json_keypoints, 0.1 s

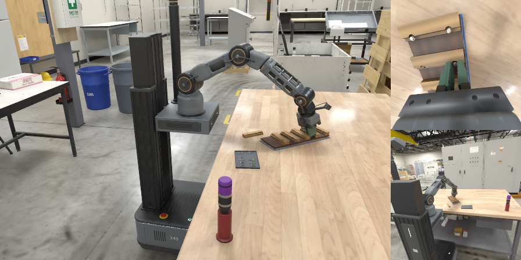R 662 -97 40, 26 20 -94, 59 -80 0, 11. Base. Camera 471 -1516 616, -23 89 -38, 97 24 -3
{"arm": {"points": [630.8, -120.7, 153.1, 653.1, -84.6, 39.7, 671.5, -109.5, 39.7]}, "base": [0.0, 0.0, 0.000]}

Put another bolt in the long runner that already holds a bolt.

{"arm": {"points": [630.9, -120.6, 156.0, 653.1, -84.6, 42.7, 671.5, -109.5, 42.6]}, "base": [0.0, 0.0, 0.001]}
